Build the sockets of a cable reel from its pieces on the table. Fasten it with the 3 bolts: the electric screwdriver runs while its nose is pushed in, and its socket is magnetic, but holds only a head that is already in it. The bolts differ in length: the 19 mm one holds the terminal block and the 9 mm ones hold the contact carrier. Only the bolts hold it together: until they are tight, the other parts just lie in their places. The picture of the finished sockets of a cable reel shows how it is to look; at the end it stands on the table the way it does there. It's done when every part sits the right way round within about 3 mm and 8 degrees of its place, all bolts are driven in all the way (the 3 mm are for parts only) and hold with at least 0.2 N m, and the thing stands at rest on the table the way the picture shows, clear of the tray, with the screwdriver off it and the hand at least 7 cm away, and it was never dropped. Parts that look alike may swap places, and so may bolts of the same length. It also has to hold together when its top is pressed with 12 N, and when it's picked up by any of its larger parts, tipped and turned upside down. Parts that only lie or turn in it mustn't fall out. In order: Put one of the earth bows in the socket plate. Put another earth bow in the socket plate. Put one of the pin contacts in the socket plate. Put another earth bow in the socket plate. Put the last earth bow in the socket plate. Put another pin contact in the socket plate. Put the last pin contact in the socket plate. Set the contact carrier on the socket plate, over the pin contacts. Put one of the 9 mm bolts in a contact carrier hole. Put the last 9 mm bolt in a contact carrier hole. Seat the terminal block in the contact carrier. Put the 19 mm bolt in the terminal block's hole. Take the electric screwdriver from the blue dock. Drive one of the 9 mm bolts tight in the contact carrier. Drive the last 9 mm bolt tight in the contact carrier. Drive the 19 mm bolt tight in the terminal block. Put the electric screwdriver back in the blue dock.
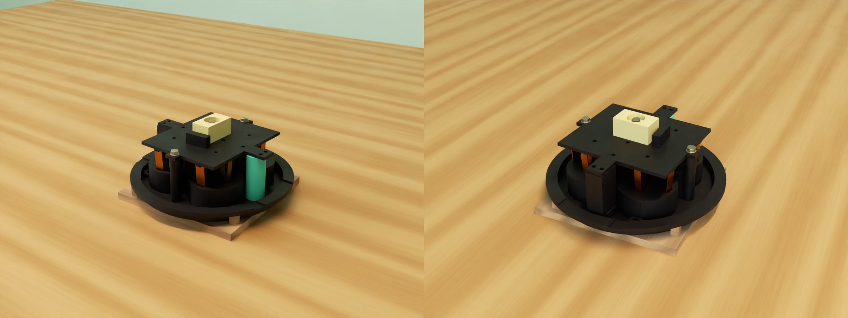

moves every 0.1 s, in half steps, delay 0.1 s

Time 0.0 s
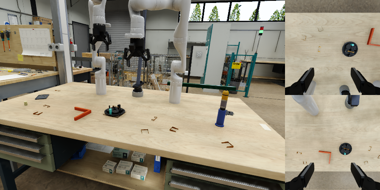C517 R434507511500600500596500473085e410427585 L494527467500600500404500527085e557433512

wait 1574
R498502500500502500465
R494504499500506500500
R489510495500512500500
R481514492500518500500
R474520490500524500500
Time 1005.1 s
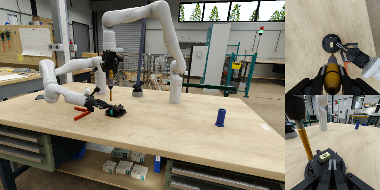C517 R456587472588533534536500407002e346538508 L454544484500600500441500419030e526444508

hold
hold
hold
hold
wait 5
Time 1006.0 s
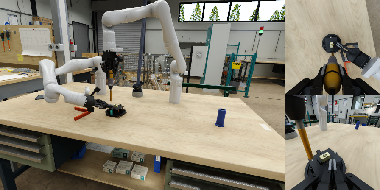C517 R456587472588533534536500407002e346538508 L454544484500600500441500419030e526444508

hold
hold
hold
hold
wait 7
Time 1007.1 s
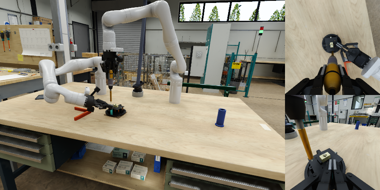C517 R456587472588533534536500407002e346538508 L454544484500600500441500419030e526444508

hold
hold
hold
hold
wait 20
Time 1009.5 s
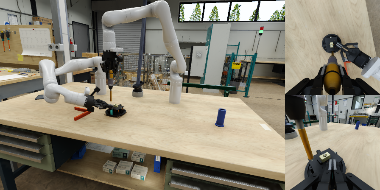C517 R456587472588533534536500407002e346538508 L454544484500600500441500419030e526444508

hold
hold
hold
hold
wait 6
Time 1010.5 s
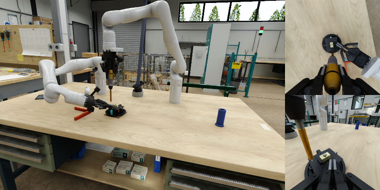C517 R456587472588533534536500407002e346538508 L454544484500600500441500419030e526444508

hold
hold
hold
hold
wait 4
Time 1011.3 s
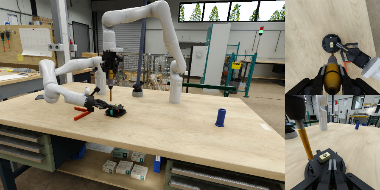C517 R456587472588533534536500407002e346538508 L454544484500600500441500419030e526444508

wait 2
L500502500
L498508501
L495516505
L494520507
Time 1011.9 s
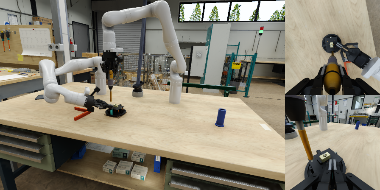C517 R456587472588533534536500407002e346538508 L454545484500600500442500419030e526444508

L497516505
L498510501500498500500
L498504500
L500502500
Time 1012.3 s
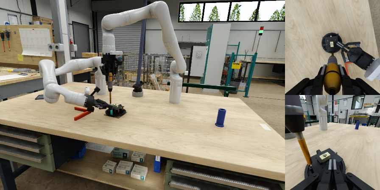C517 R456587472588533534536500407002e346538508 L453548485500600500442500419030e524445508

hold
hold
hold
hold
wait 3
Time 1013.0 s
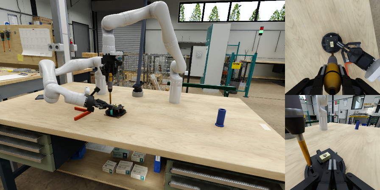C517 R456587472588533534536500407002e346538508 L453549486500600500442500418030e524445508

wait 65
L498498500
hold
hold
hold
hold
hold
hold
hold
hold
hold
L500498498
hold
L500500498
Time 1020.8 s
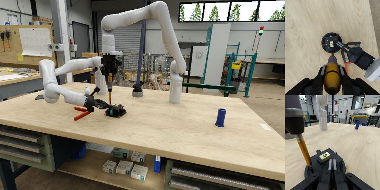C517 R456587472588533534536500407002e346538508 L453549485500600500442500418030e524445508

hold
hold
hold
hold
hold
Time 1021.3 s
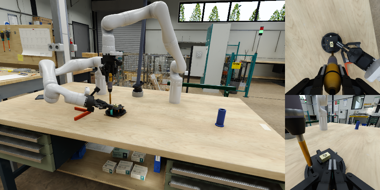C517 R456587472588533534536500407002e346538508 L453549485500600500442500418030e524445508

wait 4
L498500500
L498504500
L500506498
hold
hold
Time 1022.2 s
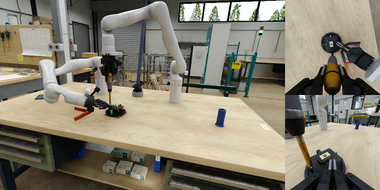C517 R456587472588533534536500407002e346538508 L452549485500600500442500419030e524445508

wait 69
L502502500
L502496500
L502488500
L503476497
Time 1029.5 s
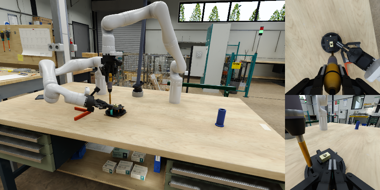C517 R456587472588533534536500407002e346538508 L453549485500600500442501418030e524445508

L503470497
L505478495
L505486497
hold
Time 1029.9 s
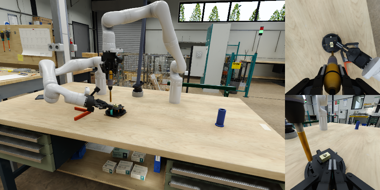C517 R456587472588533534536500407002e346538508 L453545485500600500442500418030e525444508

hold
L500500500
hold
hold
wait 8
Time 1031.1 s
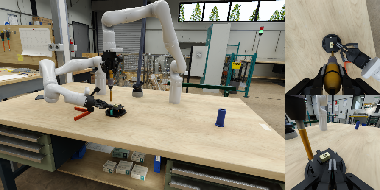C517 R456587472588533534536500407002e346538508 L454544484500600500442500418030e526444508

hold
hold
hold
hold
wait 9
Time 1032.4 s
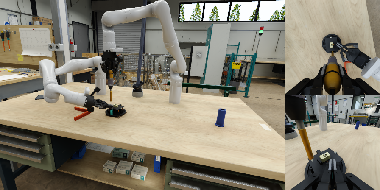C517 R456587472588533534536500407002e346538508 L454544484500600500442500418030e526444508

hold
hold
hold
hold
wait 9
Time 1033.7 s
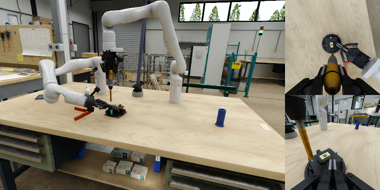C517 R456587472588533534536500407002e346538508 L454544484500600500442500418030e526444508

hold
hold
hold
hold
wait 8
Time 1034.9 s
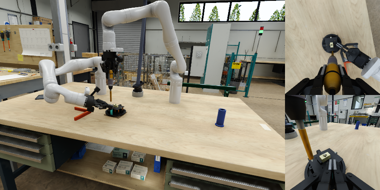C517 R456587472588533534536500407002e346538508 L454544484500600500442500418030e526444508

hold
hold
hold
hold
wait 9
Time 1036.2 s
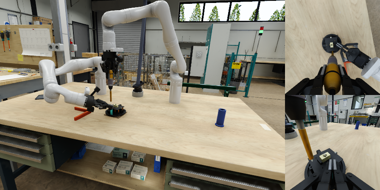C517 R456587472588533534536500407002e346538508 L454544484500600500442500418030e526444508

hold
hold
hold
hold
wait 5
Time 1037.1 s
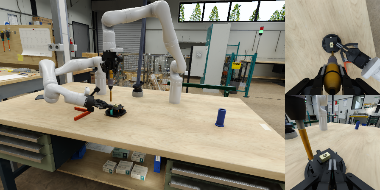C517 R456587472588533534536500407002e346538508 L454544484500600500442500418030e526444508

hold
hold
hold
hold
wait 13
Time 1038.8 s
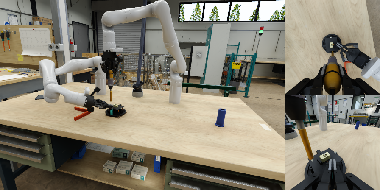C517 R456587472588533534536500407002e346538508 L454544484500600500442500418030e526444508

hold
hold
hold
hold
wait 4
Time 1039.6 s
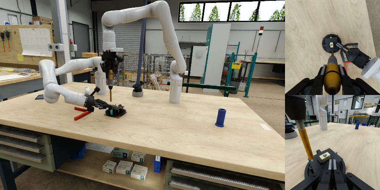C517 R456587472588533534536500407002e346538508 L454544484500600500442500418030e526444508

hold
hold
hold
hold
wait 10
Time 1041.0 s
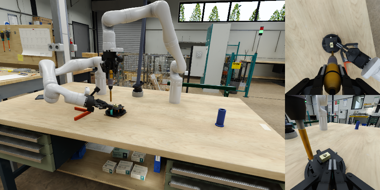C517 R456587472588533534536500407002e346538508 L454544484500600500442500418030e526444508

hold
hold
hold
hold
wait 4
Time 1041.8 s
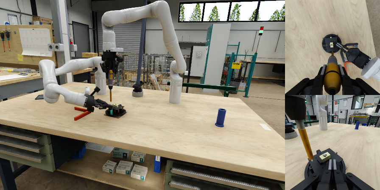C517 R456587472588533534536500407002e346538508 L454544484500600500442500418030e526444508

hold
hold
hold
hold
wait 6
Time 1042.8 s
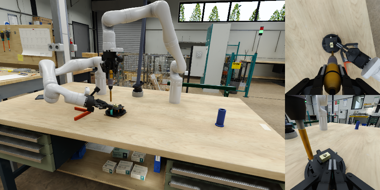C517 R456587472588533534536500407002e346538508 L454544484500600500442500418030e526444508

hold
hold
hold
hold
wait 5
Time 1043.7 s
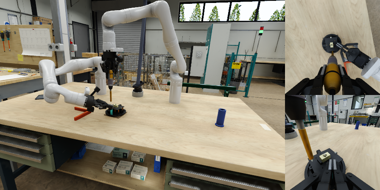C517 R456587472588533534536500407002e346538508 L454544484500600500442500418030e526444508

hold
hold
hold
hold
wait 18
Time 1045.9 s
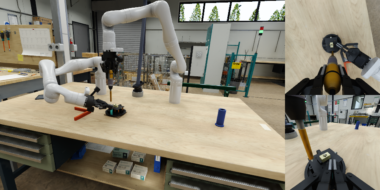C517 R456587472588533534536500407002e346538508 L454544484500600500442500418030e526444508

hold
hold
hold
hold
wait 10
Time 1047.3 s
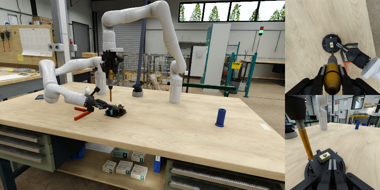C517 R456587472588533534536500407002e346538508 L454544484500600500442500418030e526444508

hold
hold
hold
hold
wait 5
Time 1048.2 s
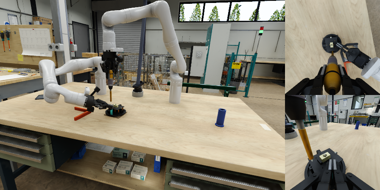C517 R456587472588533534536500407002e346538508 L454544484500600500442500418030e526444508

hold
hold
hold
hold
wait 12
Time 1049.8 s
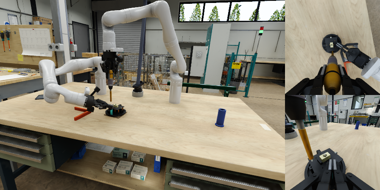C517 R456587472588533534536500407002e346538508 L454544484500600500442500418030e526444508

hold
hold
hold
hold
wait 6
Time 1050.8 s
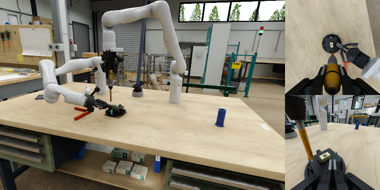C517 R456587472588533534536500407002e346538508 L454544484500600500442500418030e526444508

hold
hold
hold
hold
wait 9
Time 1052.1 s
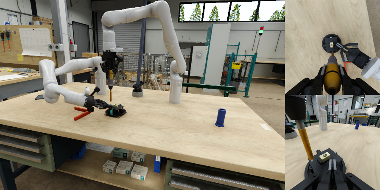C517 R456587472588533534536500407002e346538508 L454544484500600500442500418030e526444508

hold
hold
hold
hold
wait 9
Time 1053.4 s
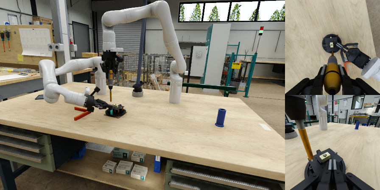C517 R456587472588533534536500407002e346538508 L454544484500600500442500418030e526444508

hold
hold
hold
hold
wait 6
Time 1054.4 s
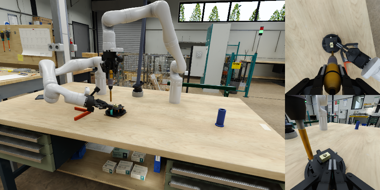C517 R456587472588533534536500407002e346538508 L454544484500600500442500418030e526444508

hold
hold
hold
hold
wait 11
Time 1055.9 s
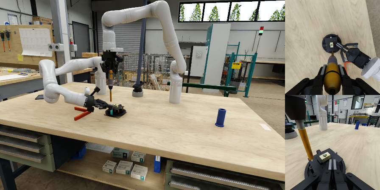C517 R456587472588533534536500407002e346538508 L454544484500600500442500418030e526444508

hold
hold
hold
hold
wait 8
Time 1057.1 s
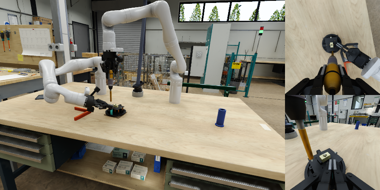C517 R456587472588533534536500407002e346538508 L454544484500600500442500418030e526444508

hold
hold
hold
hold
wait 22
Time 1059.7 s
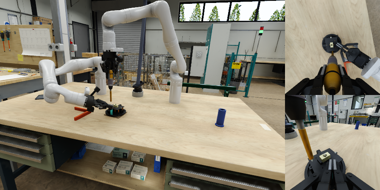C517 R456587472588533534536500407002e346538508 L454544484500600500442500418030e526444508

hold
hold
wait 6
L500500500
L498506501
